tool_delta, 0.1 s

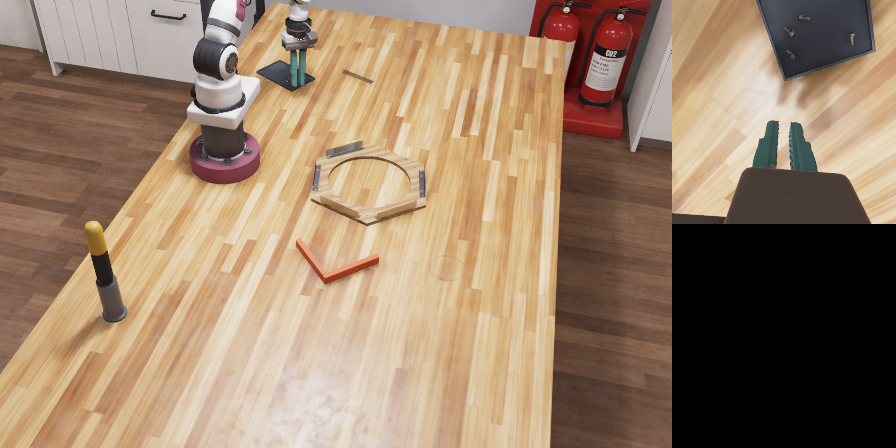R -82 1052 1774, -2 99 -11, 92 6 38, 10. Camera 1107, 1 66 75, 100 -2 0

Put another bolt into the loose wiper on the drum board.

R519499500500499462500
